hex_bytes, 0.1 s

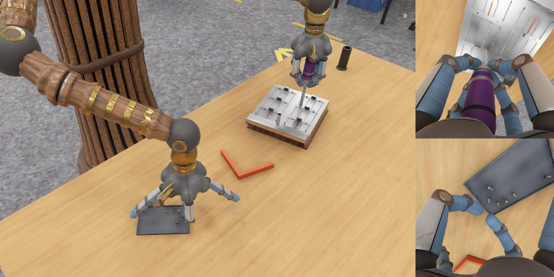R -57 835 612, -1 100 0, -20 0 98, 13, tips 0 -16 163, 146 0 157, 0 16 163, -144 0 160. L 345 695 1059, 4 100 -3, -82 1 -57, 19, tips 0 20 177, 21 1 178, 1 -18 177, -17 0 177. Base. Camera 1630, 0 68 74, 100 0 0

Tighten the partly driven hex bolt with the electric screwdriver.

800800800800800800EFC8008008008008008008008008008008008007F1800801800800800FAD800800800800800800800800800800800800800800800
